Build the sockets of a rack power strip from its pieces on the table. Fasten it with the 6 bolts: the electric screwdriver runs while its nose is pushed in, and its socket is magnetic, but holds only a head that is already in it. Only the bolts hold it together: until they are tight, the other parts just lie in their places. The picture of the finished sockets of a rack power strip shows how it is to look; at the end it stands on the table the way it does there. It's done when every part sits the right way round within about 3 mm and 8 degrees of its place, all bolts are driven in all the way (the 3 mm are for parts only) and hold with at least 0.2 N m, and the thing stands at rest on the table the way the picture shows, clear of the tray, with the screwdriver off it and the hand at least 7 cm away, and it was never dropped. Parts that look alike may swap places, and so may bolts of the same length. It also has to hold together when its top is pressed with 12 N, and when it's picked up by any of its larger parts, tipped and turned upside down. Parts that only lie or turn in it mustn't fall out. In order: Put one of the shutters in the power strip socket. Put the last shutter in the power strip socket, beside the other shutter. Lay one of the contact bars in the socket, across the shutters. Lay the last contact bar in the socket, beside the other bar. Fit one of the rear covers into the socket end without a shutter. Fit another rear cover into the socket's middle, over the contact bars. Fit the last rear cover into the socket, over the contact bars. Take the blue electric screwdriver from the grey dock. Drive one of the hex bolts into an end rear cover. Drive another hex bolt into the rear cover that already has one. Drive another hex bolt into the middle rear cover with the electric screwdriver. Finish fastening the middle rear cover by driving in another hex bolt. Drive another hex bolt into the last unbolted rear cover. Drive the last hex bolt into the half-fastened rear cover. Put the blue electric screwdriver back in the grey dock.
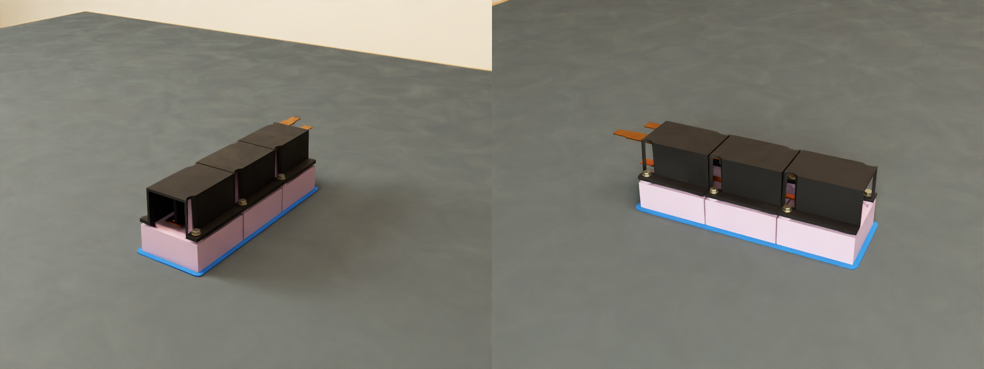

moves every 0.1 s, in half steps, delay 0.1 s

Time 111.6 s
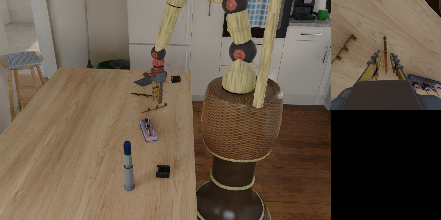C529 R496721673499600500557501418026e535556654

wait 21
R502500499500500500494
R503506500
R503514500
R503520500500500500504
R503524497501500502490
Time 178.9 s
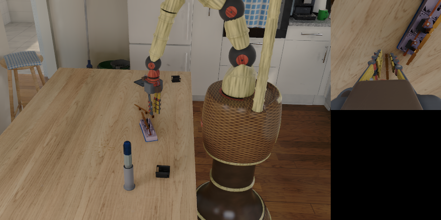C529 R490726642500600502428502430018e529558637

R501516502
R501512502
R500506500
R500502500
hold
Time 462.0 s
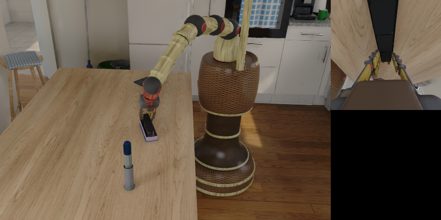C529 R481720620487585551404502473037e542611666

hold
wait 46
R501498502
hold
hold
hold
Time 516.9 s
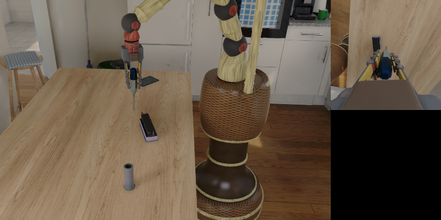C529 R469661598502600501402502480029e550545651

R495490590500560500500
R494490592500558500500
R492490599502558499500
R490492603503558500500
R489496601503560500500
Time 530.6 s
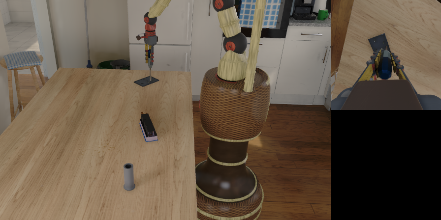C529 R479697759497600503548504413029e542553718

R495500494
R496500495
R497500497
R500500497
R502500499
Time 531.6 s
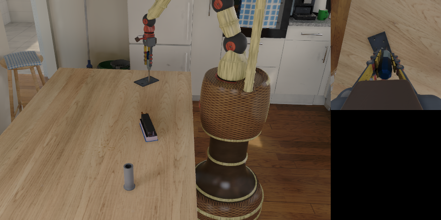C529 R478699759497600503548504413029e540555719

hold
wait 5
R502496499
hold
R500496497500496500500
R499498496500490500500
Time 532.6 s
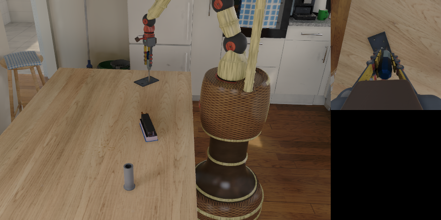C529 R477700759497600503549504413029e540555719

R492498488500472500500
R487498482500452500500
R484498475498432501500
R481498471498422501500
R482498473498428501500
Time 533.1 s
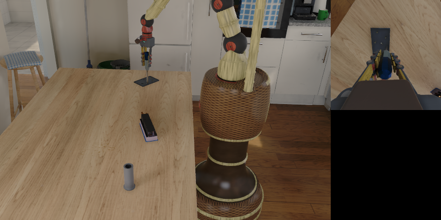C529 R474700755496600501584504446029e538555717

R487500475500444500500
R493498480498466501500
R497498481498486501500
R501496489
R503494495
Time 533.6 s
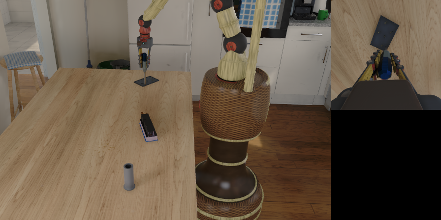C529 R471700751496600500596504472029e537555715

R504490499498502501500
R507488505494504502500
R511488519484508506500
R515492537474512509500
R523498552465518514500
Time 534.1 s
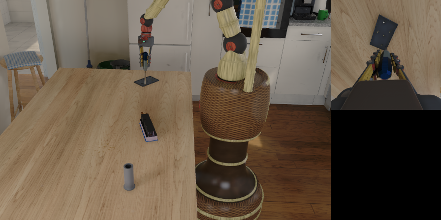C529 R473699754492599489594504466029e540556721

R528504558457520518500
R532512557456518519500
R531516555457516521500
R528520552458510522500
R525524552460504524500
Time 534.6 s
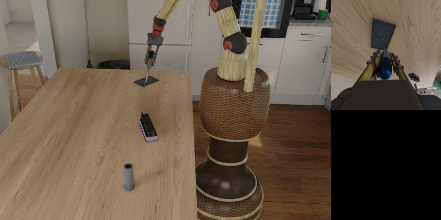C529 R480703768472585454588503452029e545568745

R523530549460502524500
R520536546458502522500
R518542543458502522500
R515546540460502524500
R510548533460502524500
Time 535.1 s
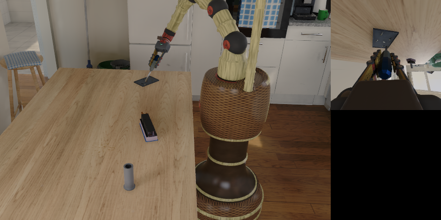C529 R484714781457554427587502450029e548598770

R506544529461502522500
R507536520470502517500
R508522512481502511500
R505508503491500505500
R503500497497500503500
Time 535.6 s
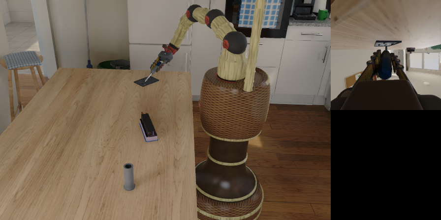C529 R486723786452529417586501450029e550624780

R500496497
hold
hold
hold
hold
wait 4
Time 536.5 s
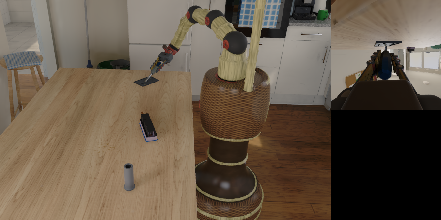C529 R486723786451529418586501450029e550624780

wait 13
R505496496
R509496492
R512498487
R513500484
R510502481
R506502482
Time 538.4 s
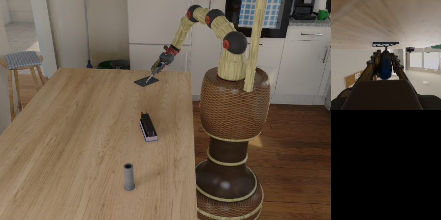C529 R488724783451529418586501449029e551623779

R501500483
R499498483
R496498483
R494498484
R494496484
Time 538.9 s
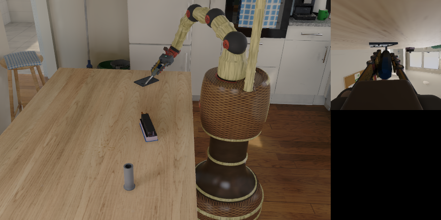C529 R487725779451528417586501450029e549622778

R496496485
R497496487
R498498491
R499498493
R500498494
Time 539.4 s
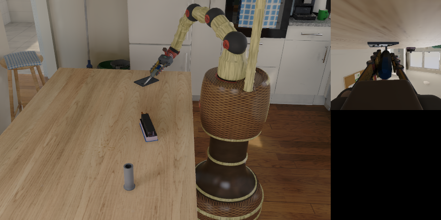C529 R485725776451528418586502449029e548621777

R500498494
hold
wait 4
R503496497
R502494496
hold
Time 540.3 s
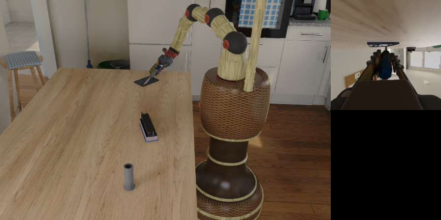C529 R485725776450528418586502449029e548621777

R500494494
R500494494
R499494493
R499494493
R499496493
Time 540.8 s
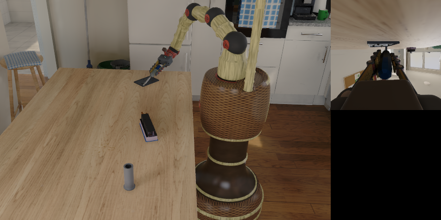C529 R485725776451529418586502449029e548619777

R499496493
R498496491
hold
hold
hold
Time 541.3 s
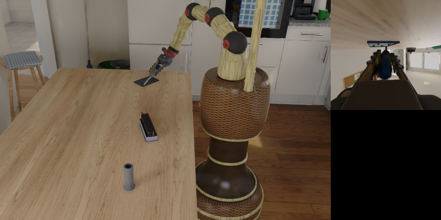C529 R484724775451529418586502449029e548619777

R500494494
R502494496
R503494500
R504494505
R503494510
R506494519
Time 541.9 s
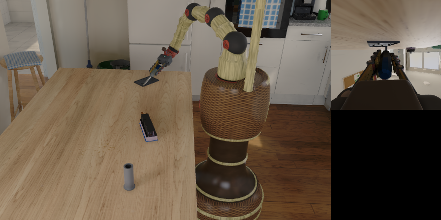C529 R485724777452529418586501450029e548620777

R509492523
R511492525
R511492525
R507494520
R504494515
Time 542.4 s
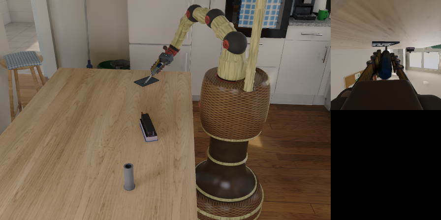C529 R487724783451529417586501450029e550623779

hold
R503494500
hold
hold
hold
hold
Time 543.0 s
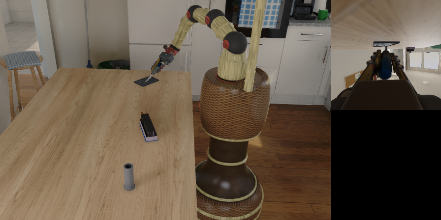C529 R487724784451529418586501450029e550623780

hold
hold
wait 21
R502488496504500499500
R500480494507500496500
R501464492516500491500
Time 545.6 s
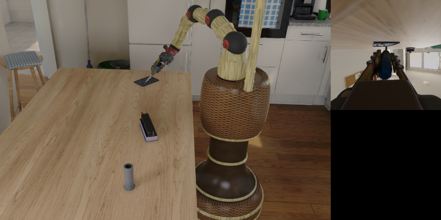C529 R487723784451531418586502449029e550620779

R498452486524498488500
R496440474528496487500
R495436460528492487500
R492436447527486488500
R490440432522480489500
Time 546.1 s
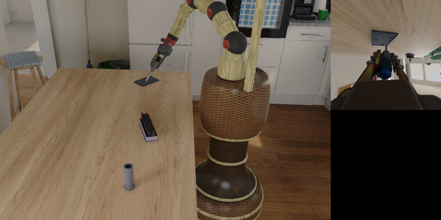C529 R486710778458553426588504453029e548591766

R488446418516478491500
R486448409515476496500
R484450404515474496500
R484454401515472496500
R486458399513472497500
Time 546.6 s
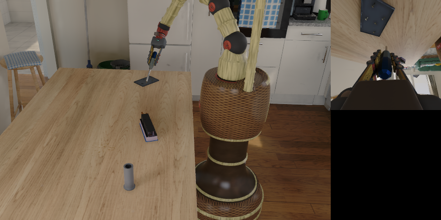C529 R482698755478568430596504473029e542572746

R489462400514472498500
R492464397516474500500
R493466396516474500500
R495468392514474501500
R494470390514474501500
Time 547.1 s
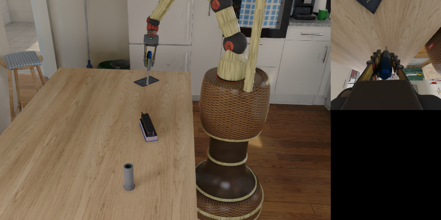C529 R479689729495578438600505498029e540558724

R496472390514476501500
R501474392514476501500
R503476395514474504500
R504476397512474505500
R506478395512476505500
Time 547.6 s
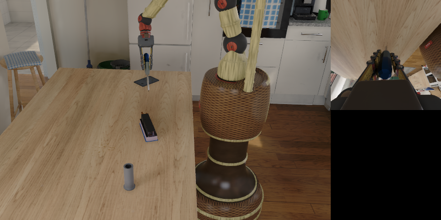C529 R478684700507586450597505523029e543549703

R506480393512476505500
R508482391512476505500
R509482390512476505500
R513482392512476508500
R516480395511476509500
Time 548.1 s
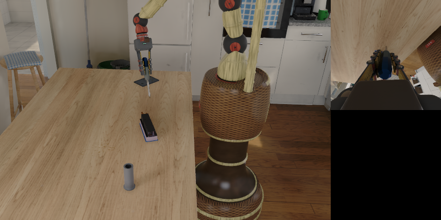C529 R479680672513593464589505545029e548544685

R519482398511476509500
R518486401511474509500
R518490401509474508500
R519490398508476509500
R522494395509476511500
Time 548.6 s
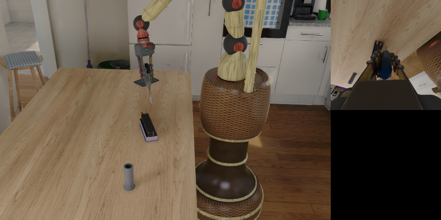C529 R483678644511597478576505565029e554541672

R525498393509474514500
R527500393508474512500
R530500396508474512500
R530504399506474513500
R531508400506474513500
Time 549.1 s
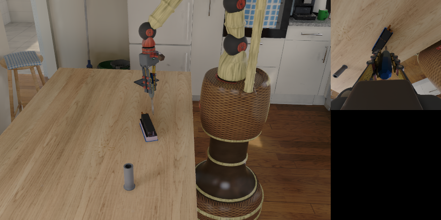C529 R490679615504599490558506582029e558542658

R529512410505478512500
R528512424503480510500
R521510448502484509500
R515504469500490506500
R508500485500496503500e490502482
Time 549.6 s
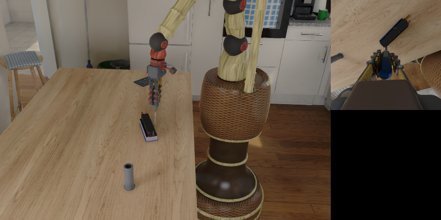C529 R496683595495600495541506591029e560544648

hold
hold
hold
hold
hold
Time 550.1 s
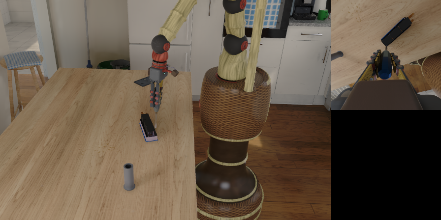C529 R496683593495600495540507591029e560544647

hold
hold
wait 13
R504498502
R507504505
R509514508
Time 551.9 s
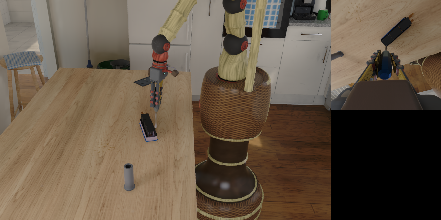C529 R497684594495600495540507591029e560544647

R509524508
R505526506
R500520503
R498512501
R500506503
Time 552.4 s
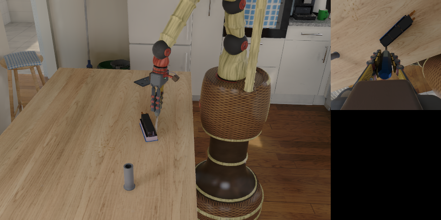C529 R497691594495600495540506591029e557546645

R500500503
R501496502
hold
hold
hold
hold
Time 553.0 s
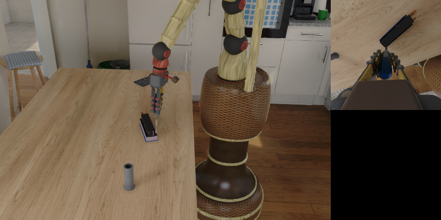C529 R497691594495600495540507591029e557547644

R503496503
R504500502
R504502502
R501494502
R501494502
hold
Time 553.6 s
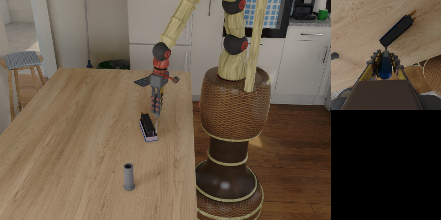C529 R497691594494600495540507591029e557547644

hold
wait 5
R503496500
hold
R502496499
R503496497
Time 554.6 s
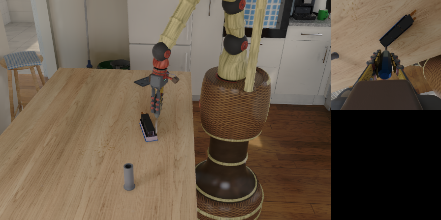C529 R497692594494600495540507591029e557547644

R503496497
R506494500
R507494505
R504494507
R499494508
